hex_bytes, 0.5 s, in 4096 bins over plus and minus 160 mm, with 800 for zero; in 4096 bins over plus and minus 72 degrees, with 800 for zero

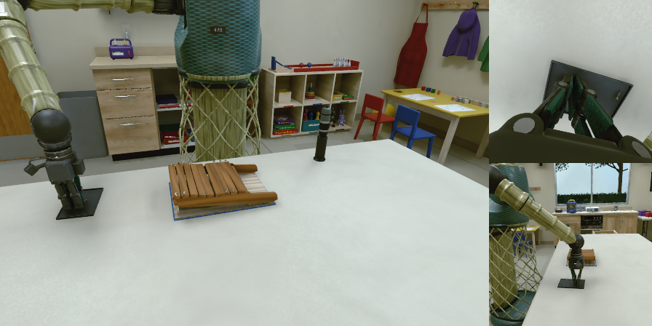R -484 492 713, 0 100 0, -22 0 98, 6. Base. Camera 517, 1 45 89, 100 -2 0

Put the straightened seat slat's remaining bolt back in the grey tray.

7FF80483A800800800FFF800800800
